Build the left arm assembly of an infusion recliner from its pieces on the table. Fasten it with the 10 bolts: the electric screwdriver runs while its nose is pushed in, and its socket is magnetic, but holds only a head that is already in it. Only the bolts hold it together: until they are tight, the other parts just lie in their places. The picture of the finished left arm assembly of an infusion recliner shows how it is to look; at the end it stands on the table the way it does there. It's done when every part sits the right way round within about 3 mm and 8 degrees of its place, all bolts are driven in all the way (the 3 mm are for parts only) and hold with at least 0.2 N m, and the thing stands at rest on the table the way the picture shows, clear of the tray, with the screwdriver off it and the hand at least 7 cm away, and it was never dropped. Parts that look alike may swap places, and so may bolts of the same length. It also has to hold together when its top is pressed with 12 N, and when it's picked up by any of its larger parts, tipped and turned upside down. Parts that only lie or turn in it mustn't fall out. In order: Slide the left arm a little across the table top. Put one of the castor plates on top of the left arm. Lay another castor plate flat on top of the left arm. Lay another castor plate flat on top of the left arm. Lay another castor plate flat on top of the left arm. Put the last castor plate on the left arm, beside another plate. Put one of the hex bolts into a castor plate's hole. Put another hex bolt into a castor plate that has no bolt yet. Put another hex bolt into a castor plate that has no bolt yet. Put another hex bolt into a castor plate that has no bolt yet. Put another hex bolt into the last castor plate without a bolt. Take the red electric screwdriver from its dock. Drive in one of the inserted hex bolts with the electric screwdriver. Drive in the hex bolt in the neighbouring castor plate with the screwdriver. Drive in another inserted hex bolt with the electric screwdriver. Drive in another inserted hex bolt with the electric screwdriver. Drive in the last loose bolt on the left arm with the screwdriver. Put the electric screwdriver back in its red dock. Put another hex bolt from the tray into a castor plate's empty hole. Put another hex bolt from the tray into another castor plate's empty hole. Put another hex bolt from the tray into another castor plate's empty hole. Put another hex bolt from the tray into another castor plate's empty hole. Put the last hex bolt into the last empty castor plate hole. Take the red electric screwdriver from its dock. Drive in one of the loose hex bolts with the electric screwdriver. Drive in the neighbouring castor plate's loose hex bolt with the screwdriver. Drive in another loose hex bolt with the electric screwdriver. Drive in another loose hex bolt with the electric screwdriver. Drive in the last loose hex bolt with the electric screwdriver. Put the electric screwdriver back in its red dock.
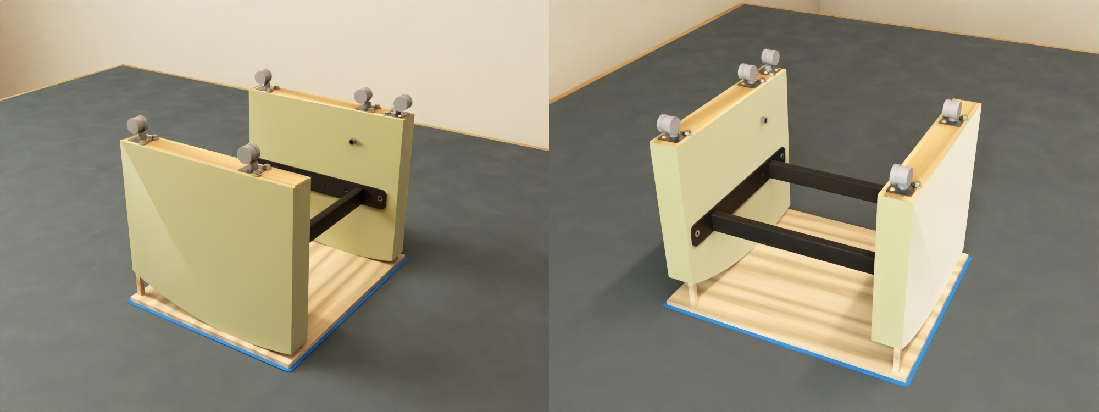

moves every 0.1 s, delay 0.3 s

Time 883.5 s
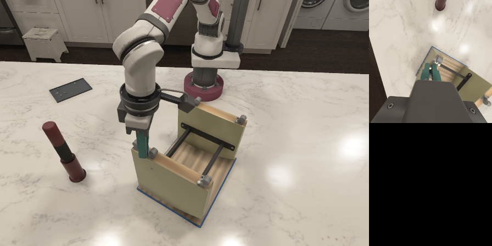C546 R477607326493600500512500599006

hold
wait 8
R501502500500500500515
R501502500500500500506
hold
hold
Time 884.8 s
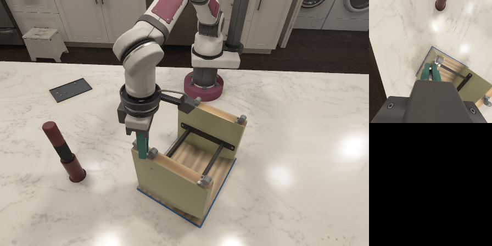C546 R477607326493600501512500599006

hold
hold
hold
hold
hold
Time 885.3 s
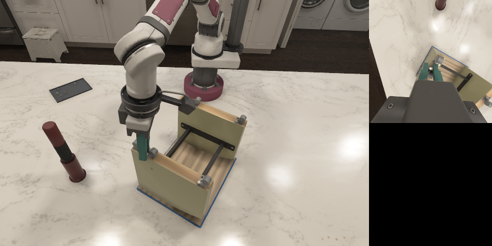C546 R477608326493600500512500599012

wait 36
R500498500
R500493500
R498485501500500501500
R495476502500500504500
R487477505500500509500
